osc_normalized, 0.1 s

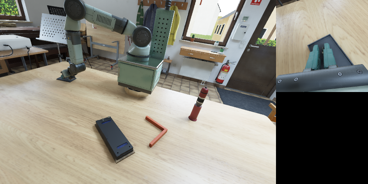R 150 -550 26, -17 -81 -56, -98 20 0, 14. Camera 804 250 458, -84 -25 -49, -35 93 12

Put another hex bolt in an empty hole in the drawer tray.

[0.000, 0.003, -0.009, 0.000, 0.000, 0.000, 0.69]
